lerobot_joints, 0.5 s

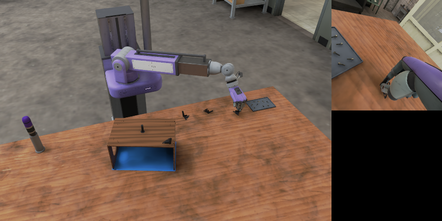R joints -53 94 149 -25 -66 44, 533 545 37, 0 0 -100, 97 23 0, 0, tips 16 44 122, 16 60 122, 7 34 71, -8 29 64, -17 31 56. Torso joints 455. Base. Camera 1567 -169 1031, -74 20 -64, 29 96 -3
{"j1.pos": -53.2, "j2.pos": 93.9, "j3.pos": 149.0, "j4.pos": -25.2, "j5.pos": -65.6, "j6.pos": 44.5, "grip.pos": 0, "thumb_x.pos": 15.9, "thumb_y.pos": 43.8, "thumb_z.pos": 121.8, "index_x.pos": 16.0, "index_y.pos": 60.3, "index_z.pos": 121.8, "middle_x.pos": 6.6, "middle_y.pos": 33.6, "middle_z.pos": 71.4, "ring_x.pos": -8.0, "ring_y.pos": 28.9, "ring_z.pos": 64.2, "little_x.pos": -17.1, "little_y.pos": 31.1, "little_z.pos": 56.4, "t1.pos": 455.0, "forward.pos": 0.0, "left.pos": 0.0, "turn_left.pos": 0.0}

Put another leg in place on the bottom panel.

{"j1.pos": -48.6, "j2.pos": 97.9, "j3.pos": 123.2, "j4.pos": -21.0, "j5.pos": -67.4, "j6.pos": 37.2, "grip.pos": 0, "thumb_x.pos": 16.8, "thumb_y.pos": 54.3, "thumb_z.pos": 116.9, "index_x.pos": 17.9, "index_y.pos": 50.5, "index_z.pos": 119.1, "middle_x.pos": 6.6, "middle_y.pos": 33.6, "middle_z.pos": 70.8, "ring_x.pos": -8.3, "ring_y.pos": 29.1, "ring_z.pos": 63.1, "little_x.pos": -16.6, "little_y.pos": 31.0, "little_z.pos": 57.0, "t1.pos": 455.0, "forward.pos": 0.0, "left.pos": -0.1, "turn_left.pos": 0.0}
